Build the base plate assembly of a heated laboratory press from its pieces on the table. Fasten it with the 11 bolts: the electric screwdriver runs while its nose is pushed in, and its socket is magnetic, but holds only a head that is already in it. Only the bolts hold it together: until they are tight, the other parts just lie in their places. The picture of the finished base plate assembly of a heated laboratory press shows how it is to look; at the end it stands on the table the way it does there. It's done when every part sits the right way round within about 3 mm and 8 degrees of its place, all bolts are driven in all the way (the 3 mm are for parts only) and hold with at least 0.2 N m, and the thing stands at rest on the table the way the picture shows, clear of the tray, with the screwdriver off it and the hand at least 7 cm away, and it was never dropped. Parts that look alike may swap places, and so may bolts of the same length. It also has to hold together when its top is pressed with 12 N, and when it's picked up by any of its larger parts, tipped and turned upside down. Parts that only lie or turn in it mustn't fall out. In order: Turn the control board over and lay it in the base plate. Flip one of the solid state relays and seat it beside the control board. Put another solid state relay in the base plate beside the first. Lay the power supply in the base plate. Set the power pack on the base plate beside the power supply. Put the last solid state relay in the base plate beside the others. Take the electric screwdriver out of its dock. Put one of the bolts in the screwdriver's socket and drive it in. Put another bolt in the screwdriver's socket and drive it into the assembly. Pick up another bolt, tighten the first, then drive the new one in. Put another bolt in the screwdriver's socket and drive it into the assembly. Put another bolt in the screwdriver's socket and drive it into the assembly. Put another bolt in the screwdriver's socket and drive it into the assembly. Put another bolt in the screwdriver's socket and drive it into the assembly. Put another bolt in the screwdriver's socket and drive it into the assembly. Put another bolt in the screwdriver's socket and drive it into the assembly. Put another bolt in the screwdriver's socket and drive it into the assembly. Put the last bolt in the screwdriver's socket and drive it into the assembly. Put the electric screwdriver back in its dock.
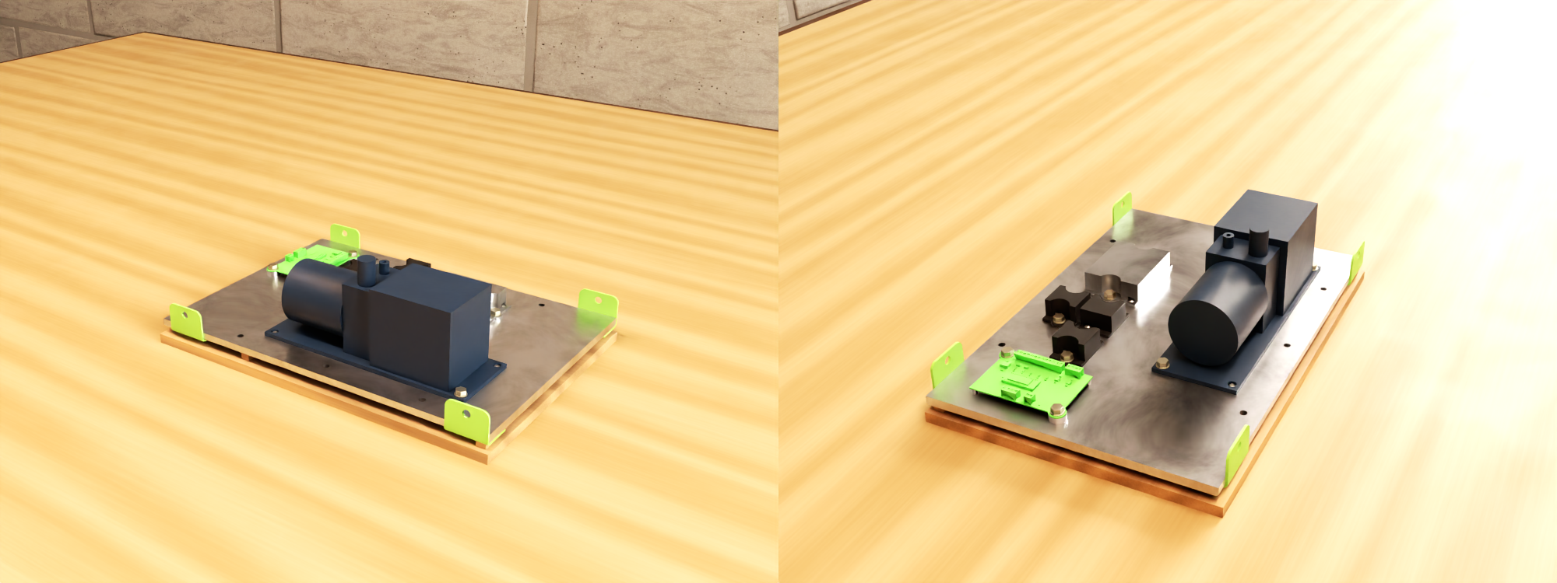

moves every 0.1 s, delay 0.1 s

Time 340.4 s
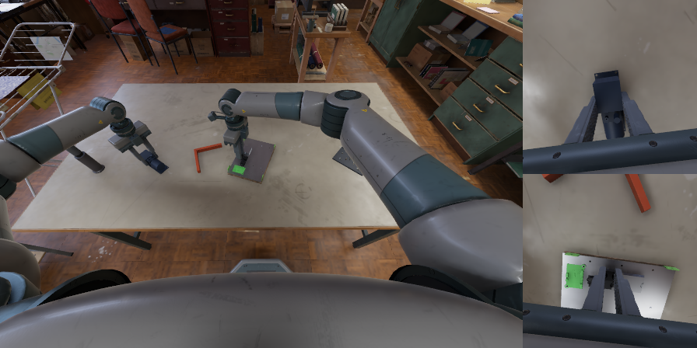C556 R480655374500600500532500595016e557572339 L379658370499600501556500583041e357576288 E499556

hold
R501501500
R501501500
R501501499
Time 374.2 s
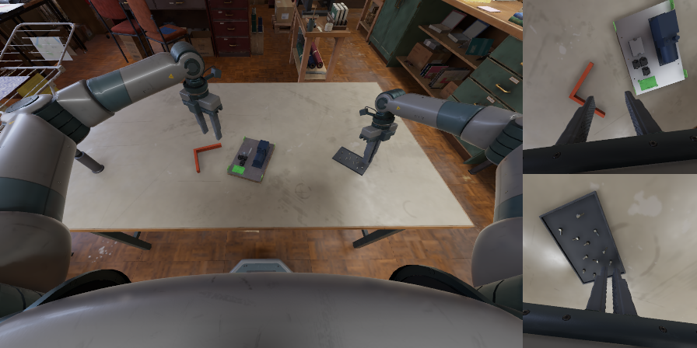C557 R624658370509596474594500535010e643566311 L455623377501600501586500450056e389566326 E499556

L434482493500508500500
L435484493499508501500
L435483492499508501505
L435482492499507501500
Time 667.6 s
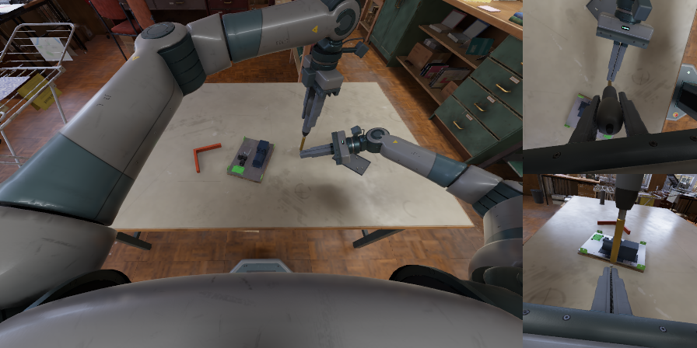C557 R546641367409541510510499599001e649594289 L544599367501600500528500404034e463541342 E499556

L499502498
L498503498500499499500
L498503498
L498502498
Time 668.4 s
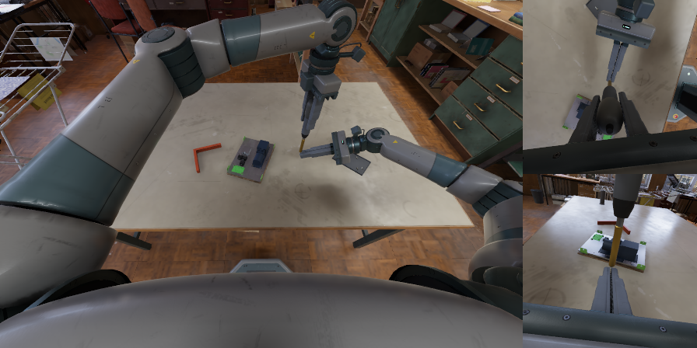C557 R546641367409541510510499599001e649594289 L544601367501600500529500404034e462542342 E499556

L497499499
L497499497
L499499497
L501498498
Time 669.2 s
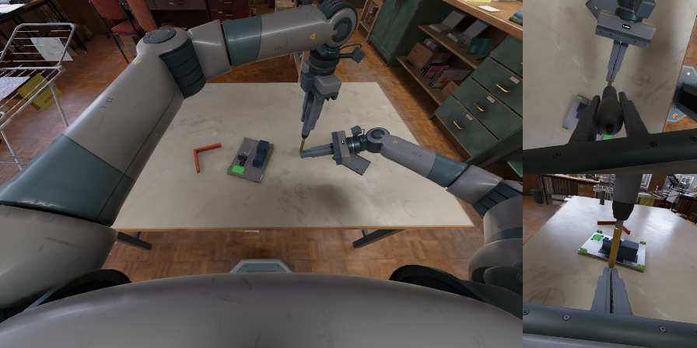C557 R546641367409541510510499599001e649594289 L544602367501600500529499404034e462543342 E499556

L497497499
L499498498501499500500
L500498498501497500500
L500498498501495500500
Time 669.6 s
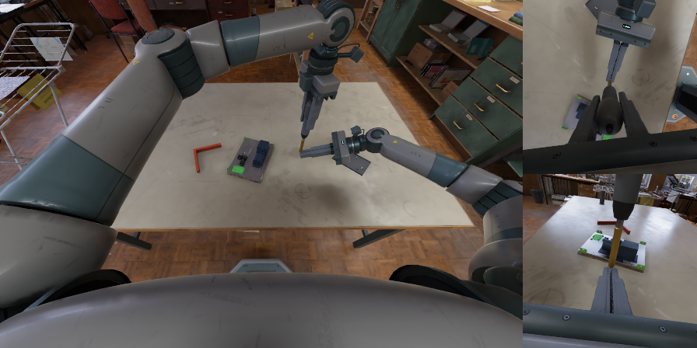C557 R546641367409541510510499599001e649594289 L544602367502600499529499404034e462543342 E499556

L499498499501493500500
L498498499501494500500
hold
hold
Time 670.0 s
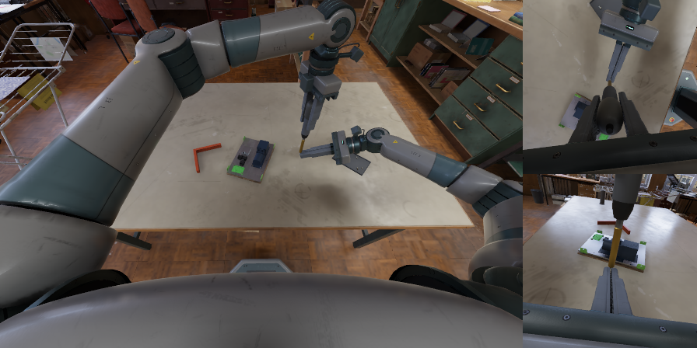C557 R546641367409541510510499599001e649594289 L544602367502600500535499406034e462543342 E499556

L499498499
hold
hold
hold
hold
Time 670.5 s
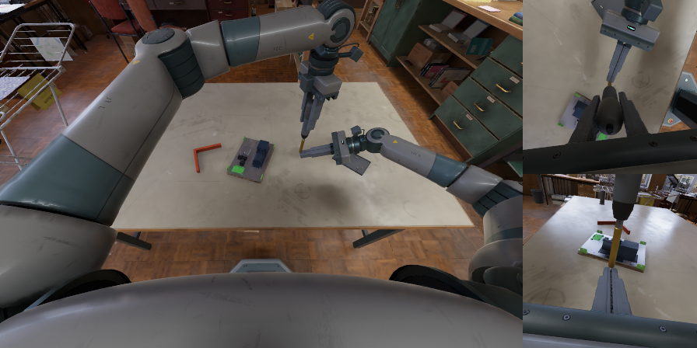C557 R546641367409541510510499599001e649594289 L544602367502600500536499407034e462543342 E499556

hold
hold
hold
hold
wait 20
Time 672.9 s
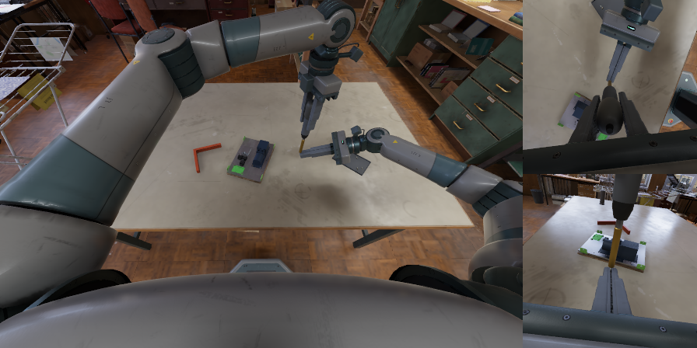C557 R546641367409541510510499599001e649594289 L544602367502600500536499407034e462543342 E499556

hold
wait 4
R499499499500499500514
R499499499500499500509
hold
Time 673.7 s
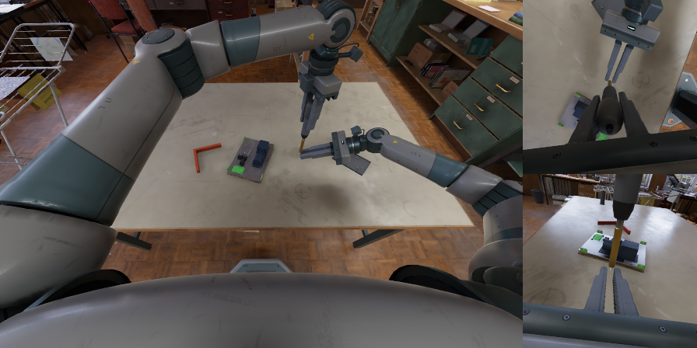C557 R546641367409541509510500600014e649594289 L544602367502600500537499407034e462543342 E499556

hold
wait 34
R504500498500500499500
R511501498500500498500
R519502499498501495500
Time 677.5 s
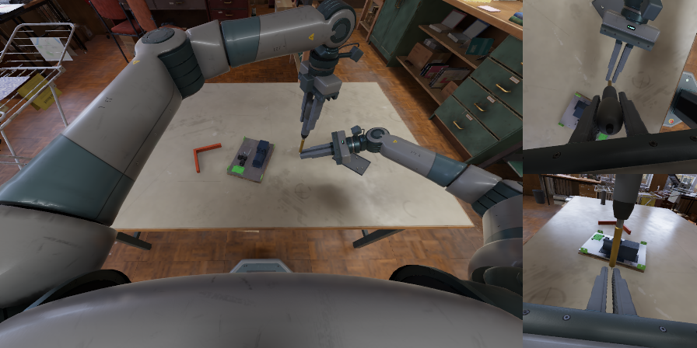C557 R547642367409541509509500600009e649594289 L544602367502600500537500407034e461543342 E499556

R524503502496501490500
R528503505493502485500 L497494498
R529504507491502481500 L493488498
R530504507490502479500 L479485498
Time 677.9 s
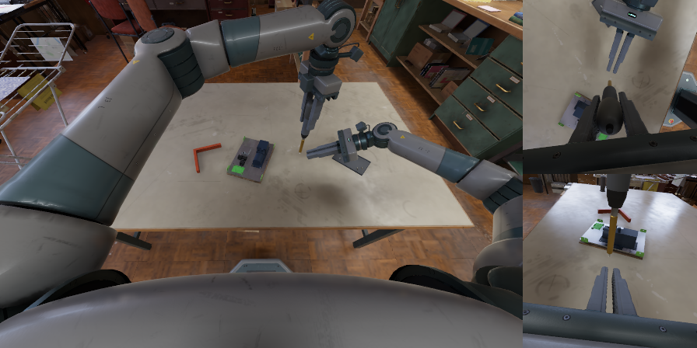C557 R555643368415551508511504599009e651589289 L544601367502600500537500407034e461543342 E499556

R531504508490503477500 L462487498499500500500
R532503508490503477500 L447491498
R532503507491503477500 L438495498
R532503507491503477500 L435498499500500501500
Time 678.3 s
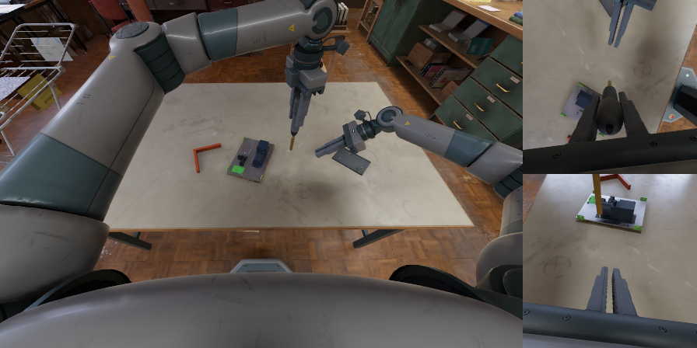C557 R565645371430572503516512598009e651580294 L531598367502600500536499407034e451541343 E499556

R532503507492504476500 L435499498
R532502508492504476500e488479524 L436498498
R533501508492505476500 L437498497
R533500507492505477500 L436498498
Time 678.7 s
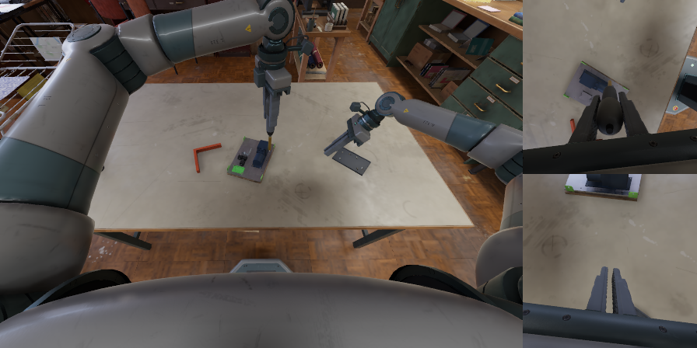C557 R577646374452588497524516596009e649573301 L510598367501600501536500407034e431542342 E499556

R533499506493505477500 L436499498
R534499506493505476500 L442504498
R534499506494505476500 L450511497
R534499506494505476500 L466522497500500501500
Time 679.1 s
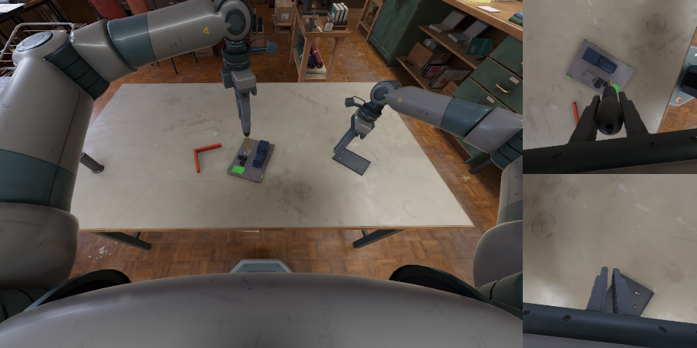C557 R588646376476597491534517593009e645567307 L490599366501600500537500407034e412543338 E499556

R534500506494505476500 L480531498
R534500506494505476500 L492537498
R533500507495504476500 L497539499
R532502506496504476500 L499533499
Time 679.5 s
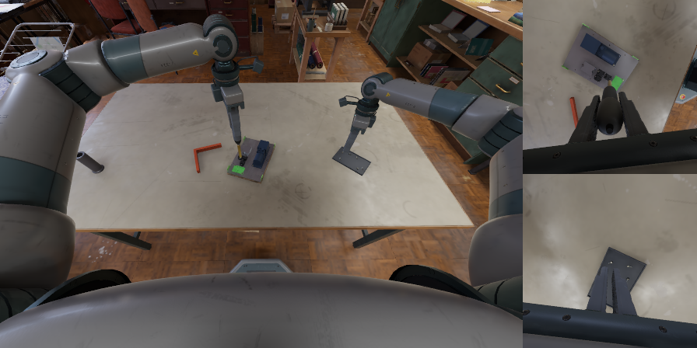C557 R600647379503599485544512589009e640564314 L483610366500600500536500407034e404549335 E499556

R532506506496504476500 L499525498
R528514505497504479500 L499515498
R522521505498503482500 L499507498
R514525503499502488500
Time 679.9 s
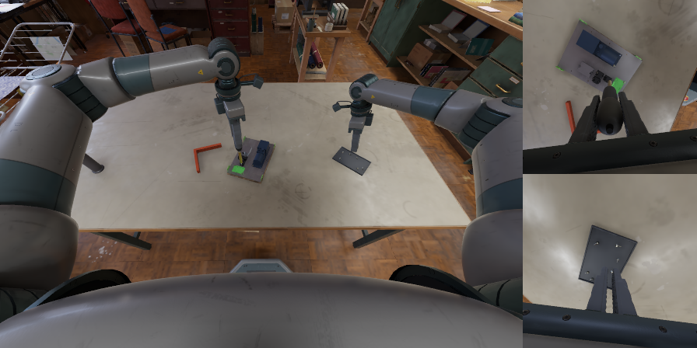C557 R611650381527594480550504586009e632563321 L483618366500600500536500407034e404555335 E499556

R507524501500501493500 L500500498
R503517500
L500499498
hold
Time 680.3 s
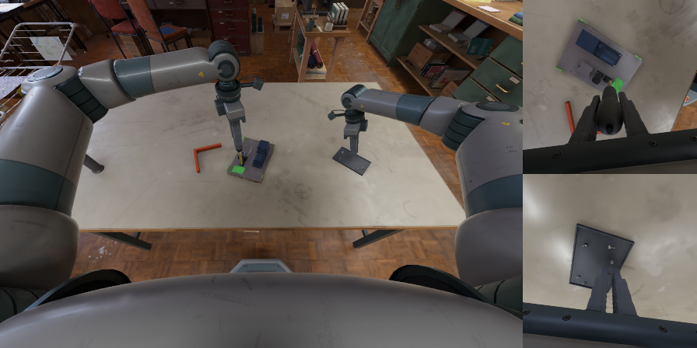C557 R614657382534592479552501586009e627567324 L483619366500600500536500407034e404556335 E499556

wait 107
R499499498
R499500498500499500500 L499499498
R499501498500498500500
R500502499 L499500498
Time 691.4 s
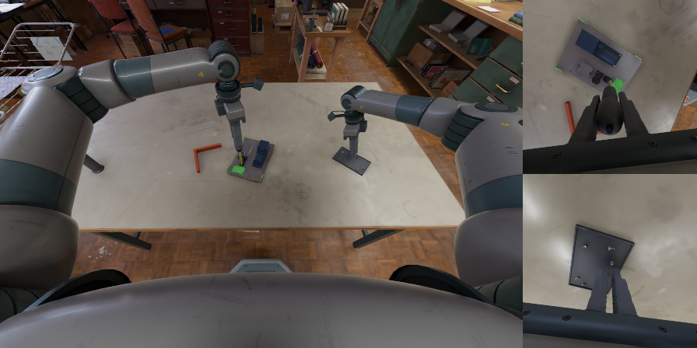C557 R613658382534592479551500586009e627568324 L483619366500600500536500407034e404556335 E499556

R500503499
R500503499 L499500498
R500503499
R500502499
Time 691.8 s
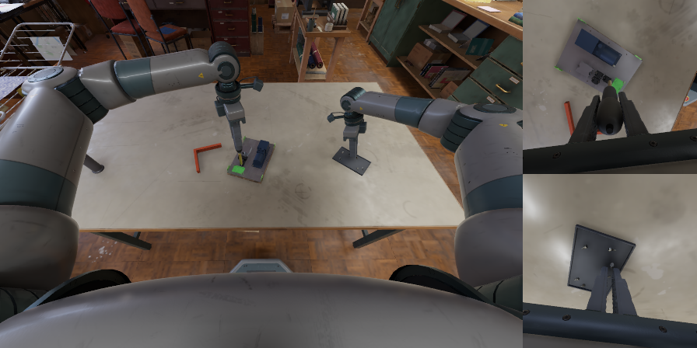C557 R614659382534592479550501587009e627569324 L483620365500600500536500407034e404556335 E499556

R500502499
R499501499
R499501499
R499498499
hold
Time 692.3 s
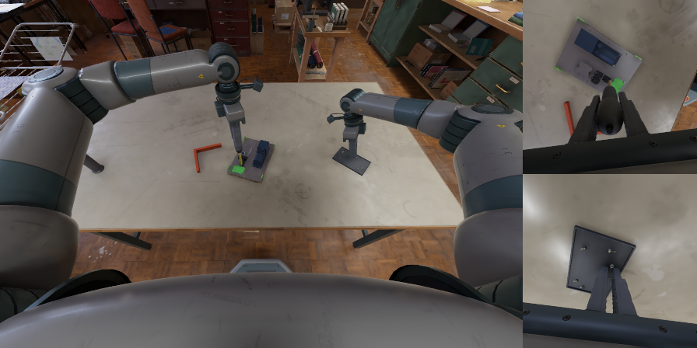C557 R614660382535592480550500587009e627569324 L483620365500600500536500407034e404556335 E499556

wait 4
R500499499
hold
hold
hold
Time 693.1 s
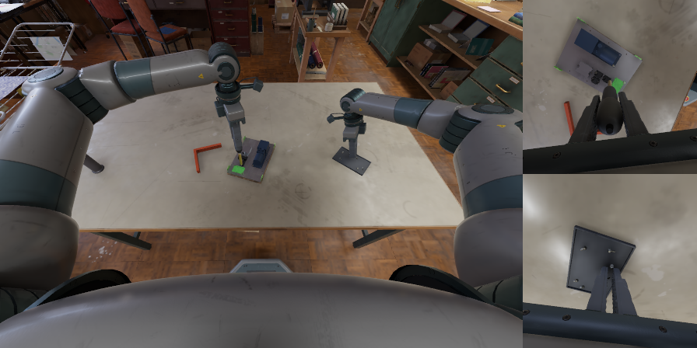C557 R614660382535592480550500587009e627569324 L483620365500600500536500407034e404556335 E499556

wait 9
R499498499500499500500
L499499499
L499500500
R500499499500499500497
L499500499
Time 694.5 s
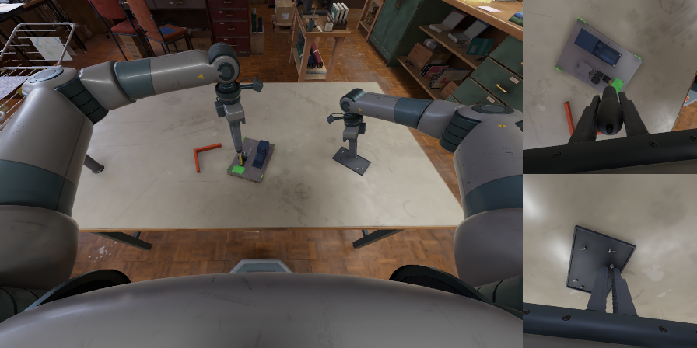C557 R614660382535592480549501587009e627569324 L483620365500600500536500407034e403556335 E499556

L499500498
R499499499500500499497 L499500498
L500501499
R499499499 L500502499
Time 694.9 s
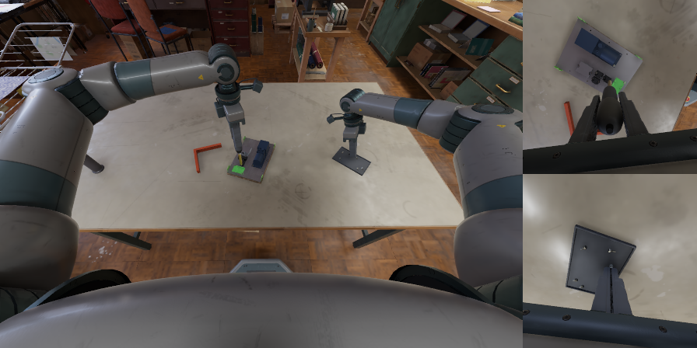C557 R614660382535591480549500587001e627569324 L483621365500600501536501407034e403556335 E499556

hold
hold
R500499499500500500509
hold
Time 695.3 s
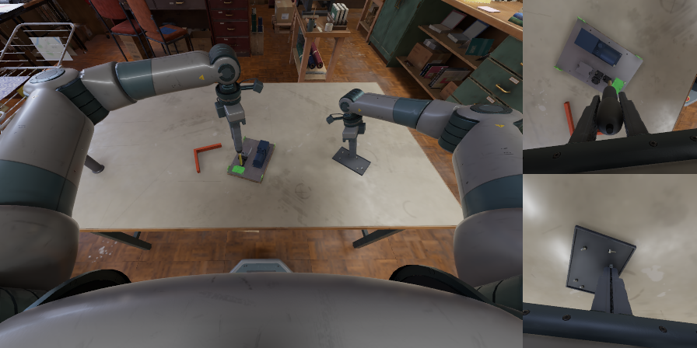C557 R614660382535591480549500587001e626569324 L483621366500600501537501407034e404557335 E499556

hold
hold
R500499499500500500509
hold
hold
R499499499
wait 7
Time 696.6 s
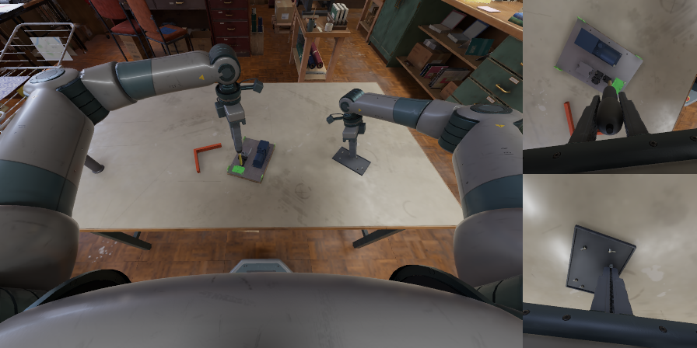C557 R614660382535591480549501587002e626569324 L483621366500600501537501407034e404557335 E499556

hold
hold
hold
hold
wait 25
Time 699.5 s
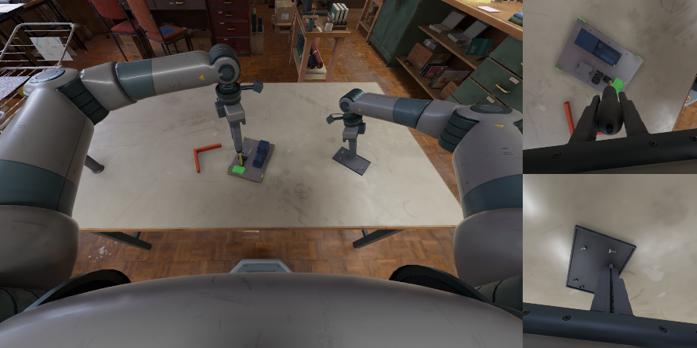C557 R614660382535591480549501587002e626569324 L483621366500600501536501407034e404557335 E499556

hold
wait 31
L499500499
L500498498
L500496498
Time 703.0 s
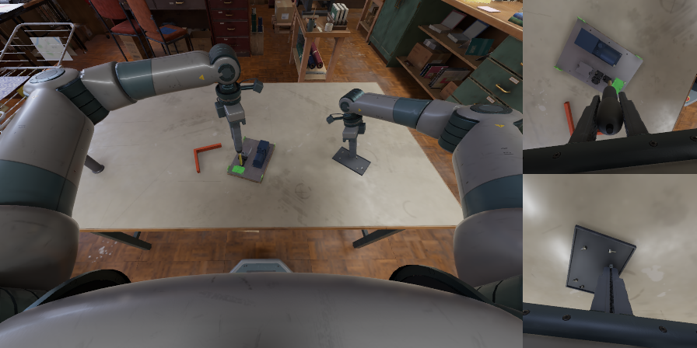C557 R614660382535591480549501587002e626569324 L483621366500600501536501407034e404557335 E499556

L500497498
L500498499
hold
L499500499
hold
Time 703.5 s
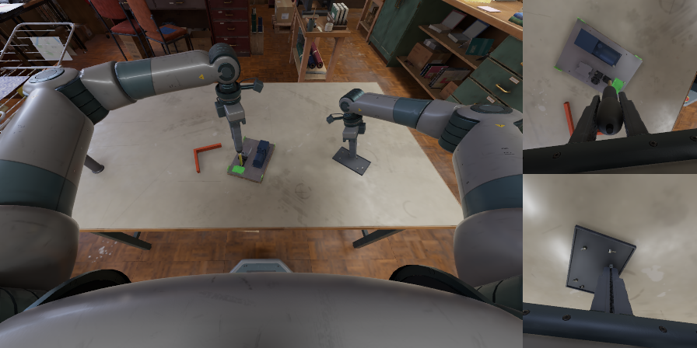C557 R614660382535591480549501587002e626569324 L483621365500600500536500407034e404556335 E499556

L499501498
L499501499
L499501499
hold
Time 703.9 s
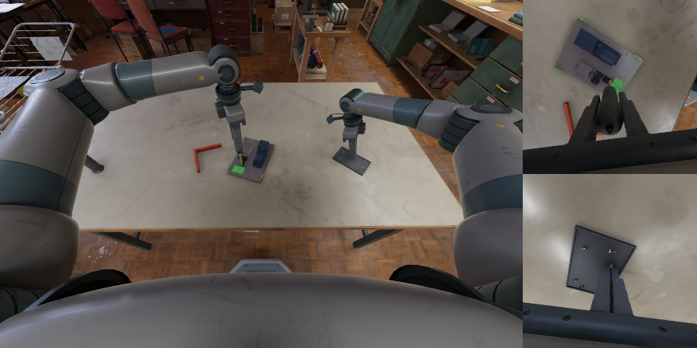C557 R614660382535591480549501587002e626569324 L483621365500600500536500407034e404557335 E499556

hold
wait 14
L500498499
hold
L501499499
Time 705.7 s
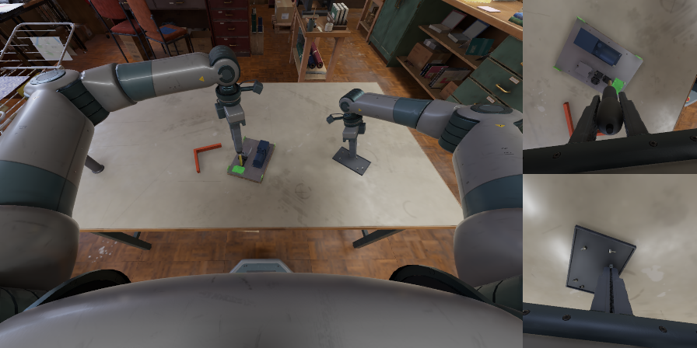C557 R614660382535591480549501587002e626569324 L483622365500600500536500407034e403557335 E499556

hold
L499499500
hold
L499498499
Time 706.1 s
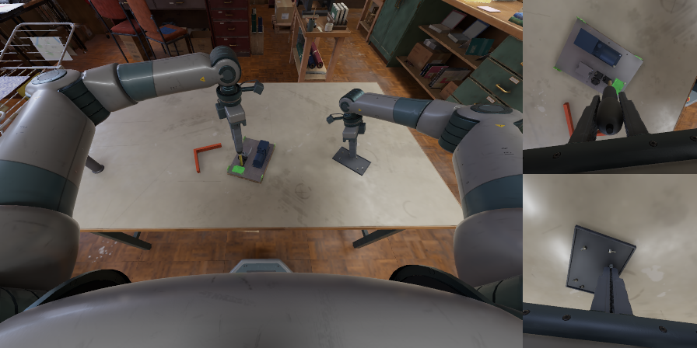C557 R614660382535591480549501587002e626569324 L483622365500600501536501407034e404557335 E499556

hold
L500498499
hold
L500499499
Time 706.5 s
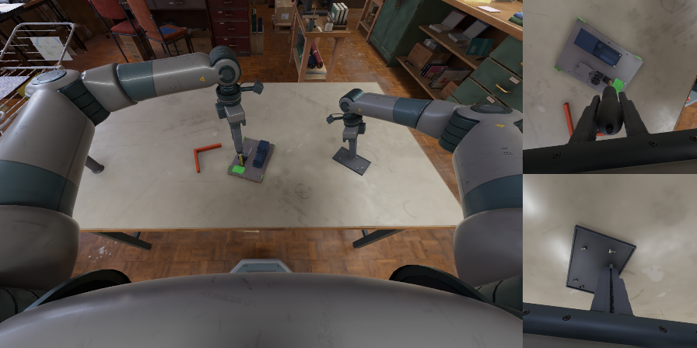C557 R614660382535591480549501587002e626569324 L483622366500600500536500407034e404557335 E499556

hold
hold
hold
hold
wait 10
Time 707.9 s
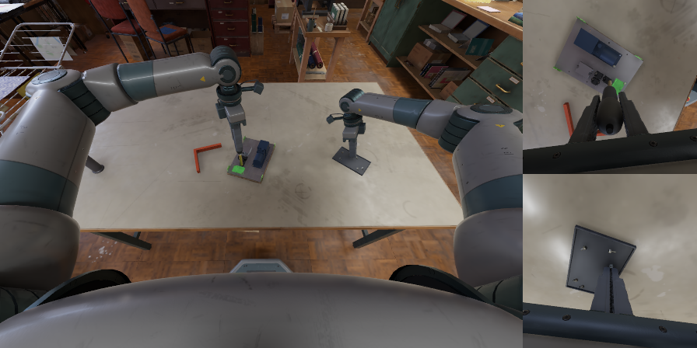C557 R614660382535591480549501587002e626569324 L483622366500600500536500407034e404557335 E499556

hold
hold
hold
hold
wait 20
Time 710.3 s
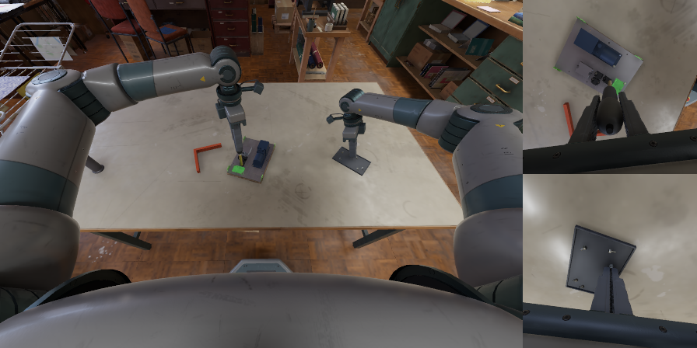C557 R614660382535591480549501587002e626569324 L483622366500600500536500407034e404557335 E499556

hold
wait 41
L499500499
L499502499
L499503499
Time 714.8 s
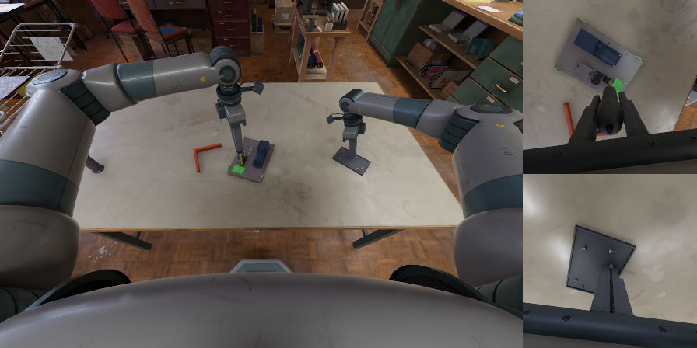C557 R614660382535591480549501587002e626569324 L483622366500600500536500407034e404557335 E499556

hold
L499503499
L499503499
hold
